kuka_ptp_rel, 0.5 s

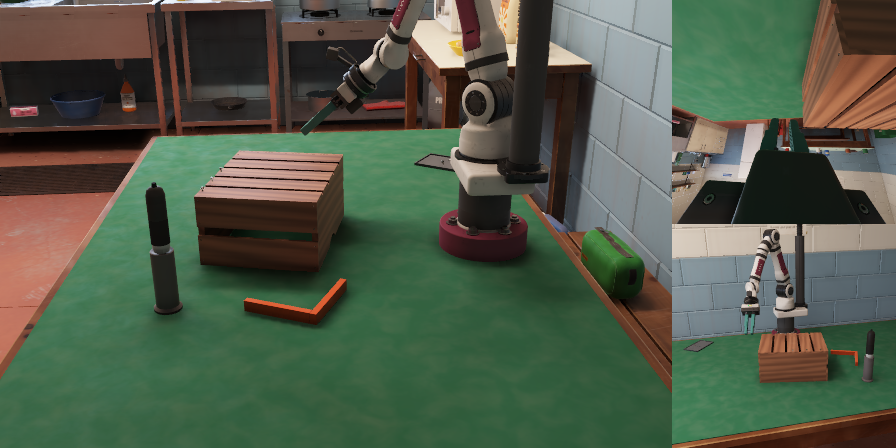R joints 50 13 139 107 33 29, 337 -242 939, 71 -18 -67, 28 96 3, 15. Camera 329 1348 1376, -3 -92 -39, -100 4 -2

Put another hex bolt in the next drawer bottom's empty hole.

PTP_REL {A1 9.55, A2 0.32, A3 -5.77, A4 -37.67, A5 -13.71, A6 50.97}
